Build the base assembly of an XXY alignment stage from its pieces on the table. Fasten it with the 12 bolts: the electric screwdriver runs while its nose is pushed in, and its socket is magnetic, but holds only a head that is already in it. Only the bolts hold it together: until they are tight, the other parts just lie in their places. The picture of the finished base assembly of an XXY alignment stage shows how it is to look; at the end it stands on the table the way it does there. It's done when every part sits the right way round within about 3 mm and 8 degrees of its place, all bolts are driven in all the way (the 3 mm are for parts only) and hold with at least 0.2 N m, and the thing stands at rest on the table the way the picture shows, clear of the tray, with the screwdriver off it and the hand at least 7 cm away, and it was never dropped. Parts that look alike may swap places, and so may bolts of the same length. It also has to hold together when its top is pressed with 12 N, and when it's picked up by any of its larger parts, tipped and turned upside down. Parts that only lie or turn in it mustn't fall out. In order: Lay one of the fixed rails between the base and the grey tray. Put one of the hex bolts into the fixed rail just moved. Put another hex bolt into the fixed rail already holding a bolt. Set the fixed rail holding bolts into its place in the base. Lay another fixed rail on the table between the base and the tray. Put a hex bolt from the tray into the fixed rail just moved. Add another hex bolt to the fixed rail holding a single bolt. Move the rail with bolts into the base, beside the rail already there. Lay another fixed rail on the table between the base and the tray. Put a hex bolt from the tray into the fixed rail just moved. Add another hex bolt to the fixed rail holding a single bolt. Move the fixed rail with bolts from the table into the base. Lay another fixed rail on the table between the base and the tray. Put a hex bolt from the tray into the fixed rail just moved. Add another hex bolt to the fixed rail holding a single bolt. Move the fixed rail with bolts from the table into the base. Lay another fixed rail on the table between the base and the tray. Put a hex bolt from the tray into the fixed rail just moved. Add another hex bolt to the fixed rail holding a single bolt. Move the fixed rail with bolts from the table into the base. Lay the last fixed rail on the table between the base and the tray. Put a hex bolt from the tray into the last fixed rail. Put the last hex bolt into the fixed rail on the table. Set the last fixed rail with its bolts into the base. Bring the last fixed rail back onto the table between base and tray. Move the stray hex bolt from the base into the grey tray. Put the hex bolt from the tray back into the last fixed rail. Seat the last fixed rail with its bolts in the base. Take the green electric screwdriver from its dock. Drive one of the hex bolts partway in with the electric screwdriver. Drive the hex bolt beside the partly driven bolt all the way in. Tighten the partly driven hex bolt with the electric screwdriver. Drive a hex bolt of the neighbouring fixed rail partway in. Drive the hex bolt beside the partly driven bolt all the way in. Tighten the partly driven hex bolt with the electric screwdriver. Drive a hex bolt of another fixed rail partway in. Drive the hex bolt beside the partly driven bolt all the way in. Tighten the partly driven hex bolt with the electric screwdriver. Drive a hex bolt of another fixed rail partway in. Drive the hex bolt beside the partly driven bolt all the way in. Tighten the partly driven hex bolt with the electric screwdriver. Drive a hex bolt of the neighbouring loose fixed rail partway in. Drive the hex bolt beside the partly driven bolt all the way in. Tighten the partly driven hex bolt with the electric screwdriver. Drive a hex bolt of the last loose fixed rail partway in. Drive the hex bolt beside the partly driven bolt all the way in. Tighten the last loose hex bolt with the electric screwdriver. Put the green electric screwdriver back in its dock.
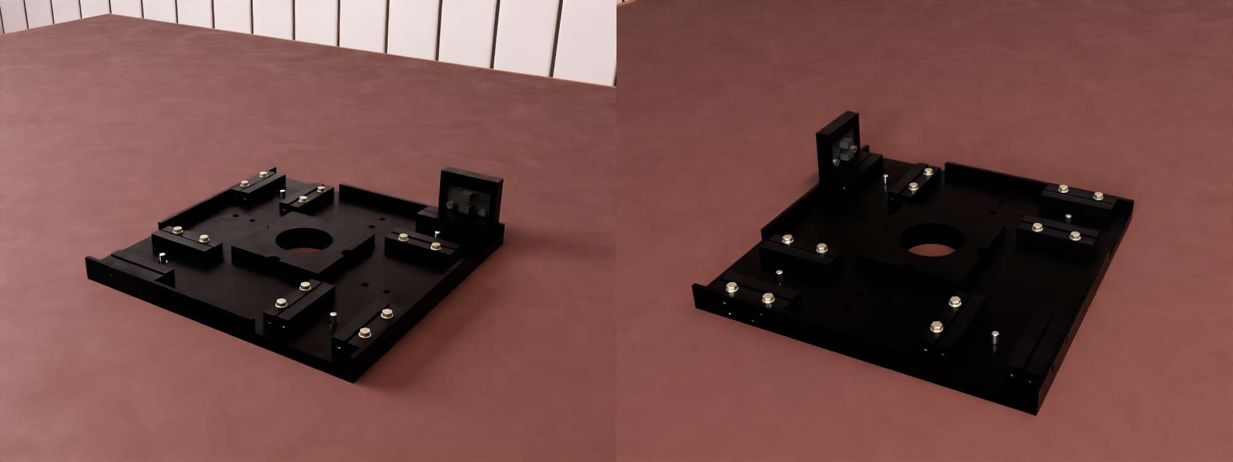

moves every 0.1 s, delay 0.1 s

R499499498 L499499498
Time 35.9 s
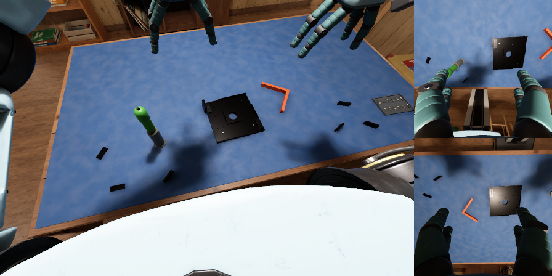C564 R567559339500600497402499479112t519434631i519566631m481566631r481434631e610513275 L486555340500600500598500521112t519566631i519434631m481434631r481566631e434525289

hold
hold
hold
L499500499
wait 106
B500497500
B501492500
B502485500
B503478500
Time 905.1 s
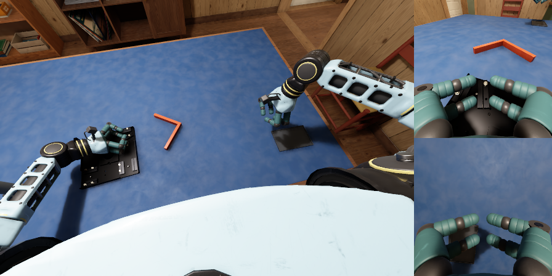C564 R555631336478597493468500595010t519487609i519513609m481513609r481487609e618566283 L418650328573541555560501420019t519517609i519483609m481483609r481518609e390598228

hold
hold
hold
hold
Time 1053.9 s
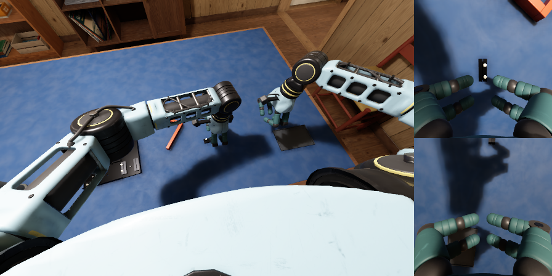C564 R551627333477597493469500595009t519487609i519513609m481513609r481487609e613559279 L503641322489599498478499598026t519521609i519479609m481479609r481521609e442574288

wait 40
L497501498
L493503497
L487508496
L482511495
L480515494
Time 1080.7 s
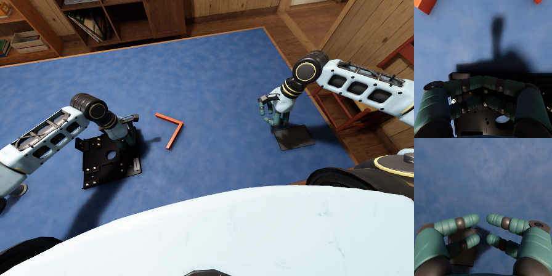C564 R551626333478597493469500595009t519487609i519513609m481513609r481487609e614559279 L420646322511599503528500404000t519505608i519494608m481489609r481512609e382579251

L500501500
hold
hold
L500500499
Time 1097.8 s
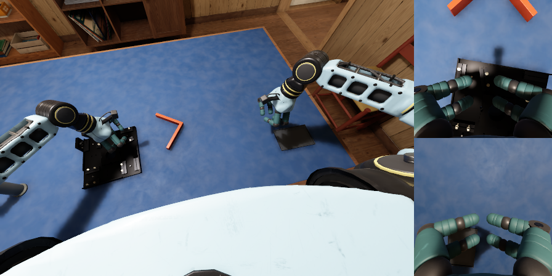C564 R551626333478597493469500595009t519487609i519513609m481513609r481487609e614559279 L414639320533593517546500411030t519523609i519477609m481477609r481523609e375574237

L502503498506492490500
L501502497505494494500
L501500498503497496500
hold
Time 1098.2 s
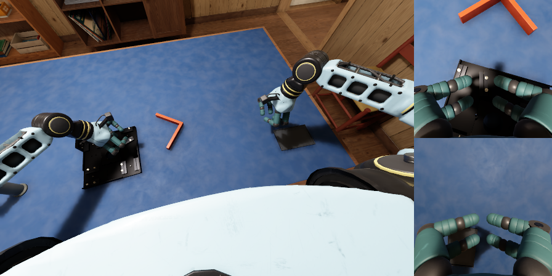C564 R551626333478597493469500595009t519487609i519513609m481513609r481487609e614559279 L415640320540588526554500416030t519523609i519477609m481477609r481523609e374573233

hold
hold
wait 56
Lt500495500i500505500m500505500r500496500
L501501499
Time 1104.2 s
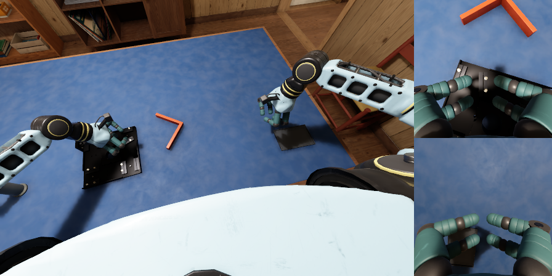C564 R551626333478597493469500595009t519487609i519513609m481513609r481487609e614559279 L415640320541587527555500416030t519523609i519477609m481477609r481523609e374573233

L501503499t500495500i500505500m500505500r500496500
L502506500t500496500i500505500m500505500r500496500
L502508500t500499500i500502500m500501500
L501509500t500498499i500504498m500504498r500496499
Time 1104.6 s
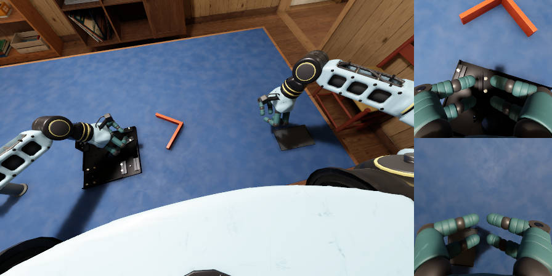C564 R551626333478597493469500595009t519487609i519513609m481513609r481487609e614559279 L416641320541587527555500416017t519516609i519483609m481483609r481518608e374574233

L501510500t500495497i500508495m500508495r500492496
L501509500t500493495i500510493m500511493r500490494e501501504
L501507500t500500501i500499502m500499502r500500502
L501506499
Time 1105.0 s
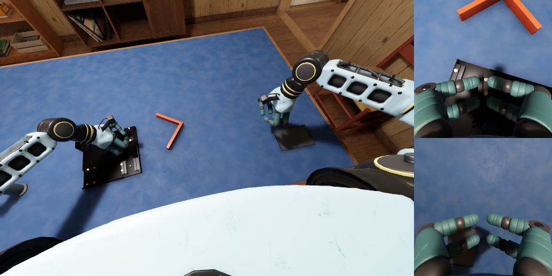C564 R551626333478597493469500595009t519487609i519513609m481513609r481487609e614559279 L416644320541587527555500416004t519511606i519491604m481491604r481510605e375574234

L500506499r500505504
L500505499
L500505499
hold
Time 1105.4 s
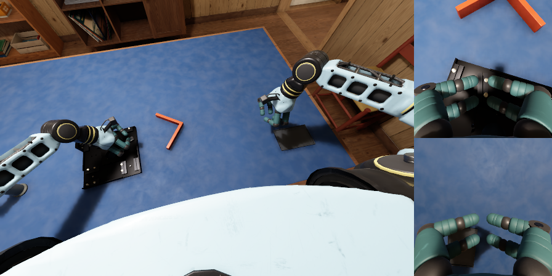C564 R551626333478597493469500595009t519487609i519513609m481513609r481487609e614559279 L416646320541587527555500416013t519515609i519486609m481486609r481514609e375575234

L500502499
hold
hold
hold
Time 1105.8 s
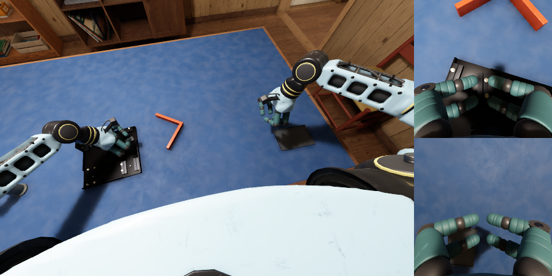C564 R551626333478597493469500595009t519487609i519513609m481513609r481487609e614559279 L416647320541587527555500416013t519515609i519485609m481485609r481515609e375575234

hold
hold
hold
hold
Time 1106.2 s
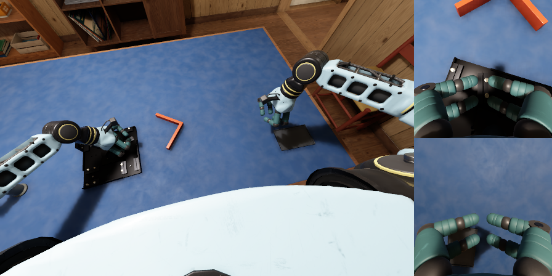C564 R551626333478597493469500595009t519487609i519513609m481513609r481487609e614559279 L416647320541587527555500416013t519515609i519485609m481485609r481515609e375575234

hold
L500500500
hold
L499499501
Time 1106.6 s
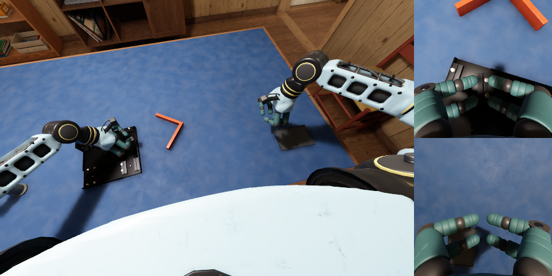C564 R551626333478597493469500595009t519487609i519513609m481513609r481487609e614559279 L416647320541587527555500416013t519515609i519485609m481485609r481515609e375575235

L499499501
L499499501500501500500
L499500501500502500500
L499500500500504500500
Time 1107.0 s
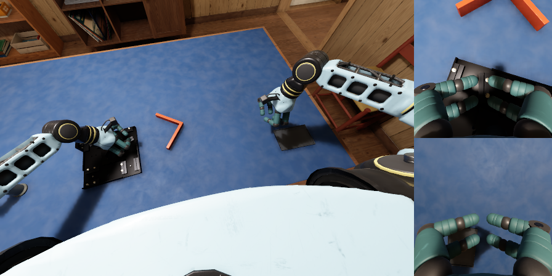C564 R551626333478597493469500595009t519487609i519513609m481513609r481487609e614559279 L416647321541587527555500416013t519515609i519485609m481485609r481515609e375575235

L500500500500504500500
L500499500500505500500
L500499501500505500500
L500499500500505500500
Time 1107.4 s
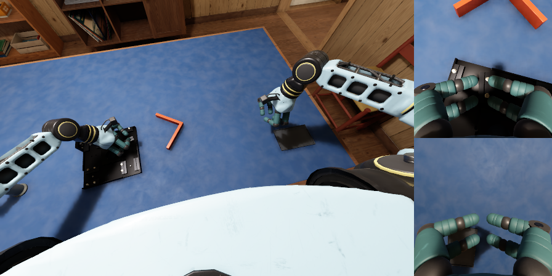C564 R551626333478597493469500595009t519487609i519513609m481513609r481487609e614559279 L416647321543587525550500414014t519515609i519485609m481485609r481515609e376576236

L500500500500505500500
L500500500500505500500
L500500500500505500500
L500500500500505500500
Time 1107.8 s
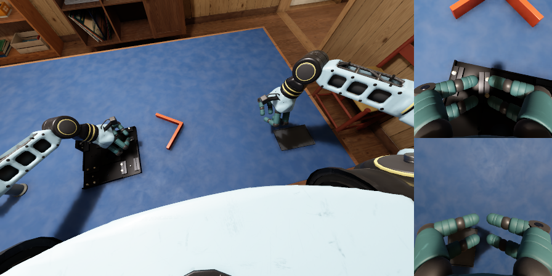C564 R551626333478597493469500595009t519487609i519513609m481513609r481487609e614559279 L416647321544587523546500411014t519515609i519485609m481485609r481515609e376577237

L500500500500505500500
L500499500500505500500
L500499500500505500500
L500500501500505500500
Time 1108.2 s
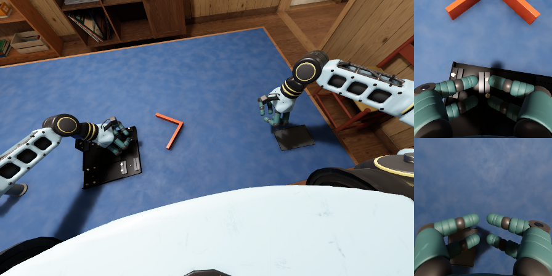C564 R551626333478597493469500595009t519487609i519513609m481513609r481487609e614559279 L416647321545587520541500409014t519515609i519485609m481485609r481515609e377577238

L500500501501505500500
L500500500500505500500
L500500500500504500500
L500500500500503500500
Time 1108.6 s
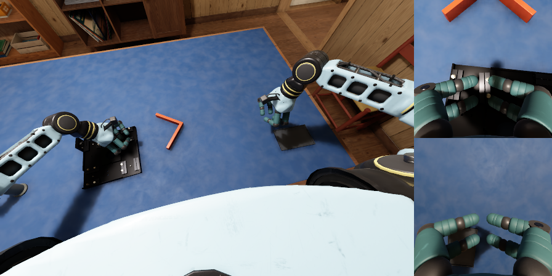C564 R551626333478597493469499595009t519487609i519513609m481513609r481487609e614559280 L416647322546587518537500407014t519515609i519485609m481485609r481516609e377578239

hold
hold
L500499499500501500500
hold
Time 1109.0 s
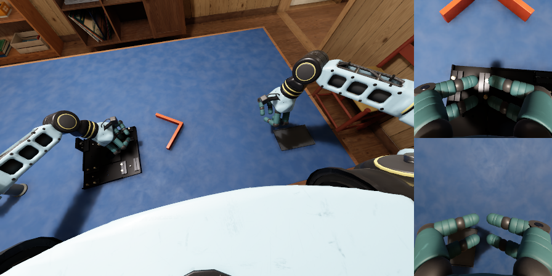C564 R551626333478597493469500595009t519487609i519513609m481513609r481487609e614559279 L416647322546587517534500406014t519515609i519485609m481485609r481515609e377578240

hold
hold
hold
hold
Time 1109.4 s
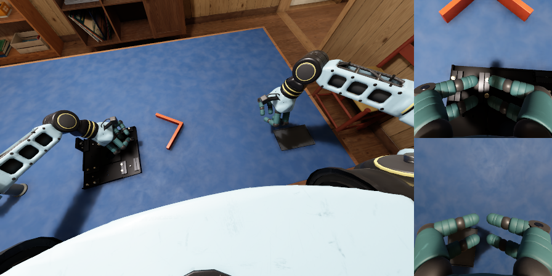C564 R551626333478597493469500595009t519487609i519513609m481513609r481487609e614559279 L416647322547587516533500406014t519515609i519485609m481485609r481515609e377578240

hold
hold
hold
hold
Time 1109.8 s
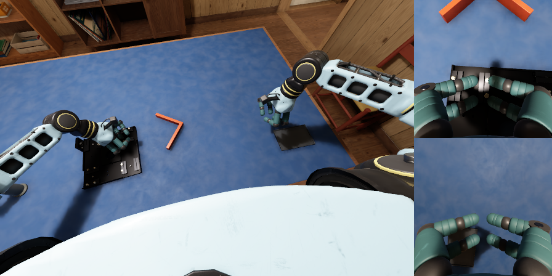C564 R551626333478597493469500595009t519487609i519513609m481513609r481487609e614559279 L416647322547587516533500406014t519515609i519485609m481485609r481515609e377578240

hold
hold
hold
hold
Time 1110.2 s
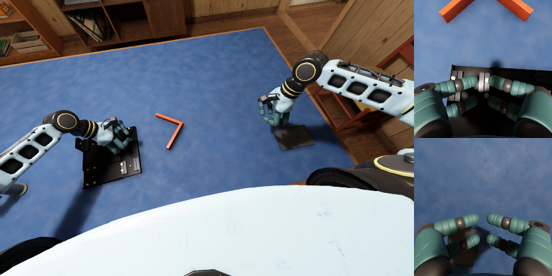C564 R551626333478597493469500595009t519487609i519513609m481513609r481487609e614559279 L416647322547587516533500406014t519515609i519485609m481485609r481515609e377578240

hold
hold
hold
hold
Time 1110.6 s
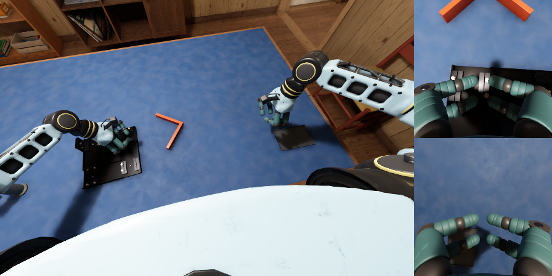C564 R551626333478597493469500595009t519487609i519513609m481513609r481487609e614559279 L416647322547587516533500406014t519515609i519485609m481485609r481515609e377578240

hold
hold
hold
hold
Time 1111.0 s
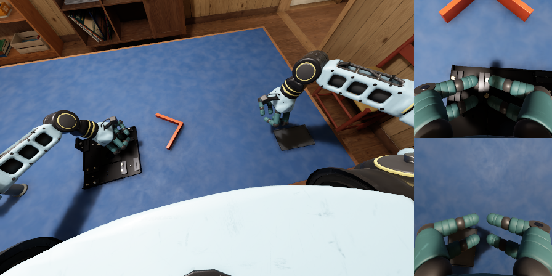C564 R551626333478597493469500595009t519487609i519513609m481513609r481487609e614559279 L416647322547587516533500406014t519515609i519485609m481485609r481515609e377578240

hold
hold
hold
hold
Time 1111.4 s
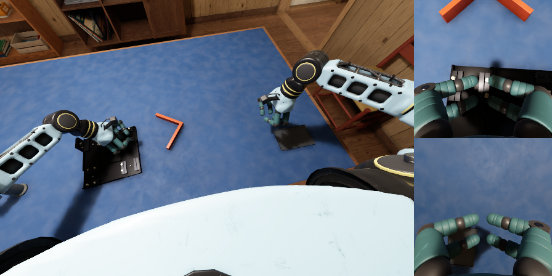C564 R551626333478597493469500595009t519487609i519513609m481513609r481487609e614559279 L416647322547587516533500406014t519515609i519485609m481485609r481515609e377578240

hold
hold
hold
hold
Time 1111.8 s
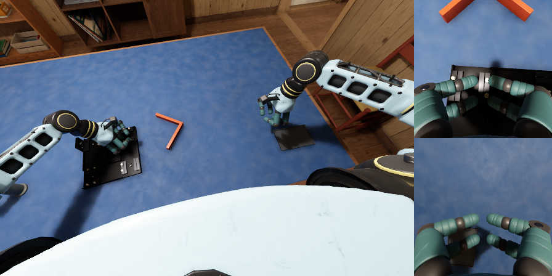C564 R551626333478597493469500595009t519487609i519513609m481513609r481487609e614559279 L416647322547587516533500406014t519515609i519485609m481485609r481515609e377578240

hold
hold
hold
hold
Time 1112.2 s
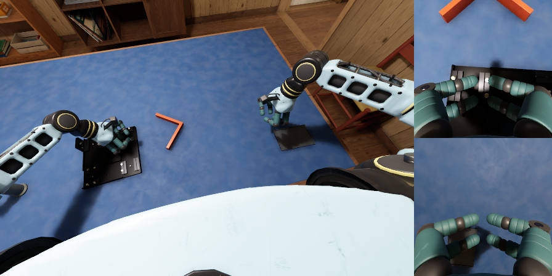C564 R551626333478597493469500595009t519487609i519513609m481513609r481487609e614559279 L416647322547587516533500406014t519515609i519485609m481485609r481515609e377578240

hold
hold
hold
hold
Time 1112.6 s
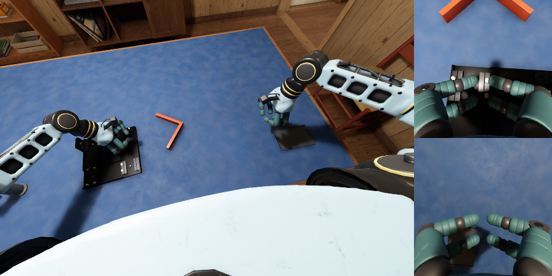C564 R551626333478597493469500595009t519487609i519513609m481513609r481487609e614559279 L416647322547587516533500406014t519515609i519485609m481485609r481515609e377578240

hold
hold
hold
hold
